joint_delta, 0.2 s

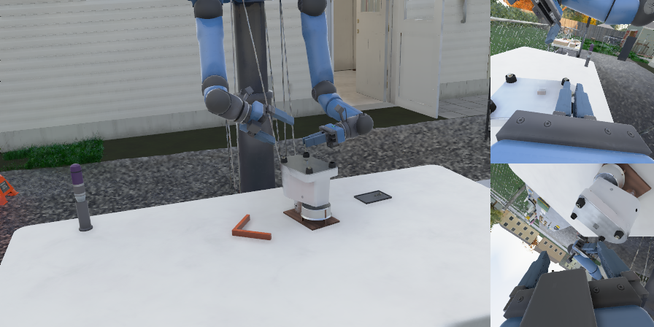R joints 10 37 61 61 -104 39, 636 -123 1091, -3 86 -50, -59 -42 -69, 94. L joints 2 10 74 82 -87 85, 510 14 1004, 8 -99 -15, -100 -8 0, 11. Torso joints 793. Base. Camera 2085 -599 1480, -92 23 -31, 26 96 -6

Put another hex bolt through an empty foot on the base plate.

L500500492501501492489 B500500500
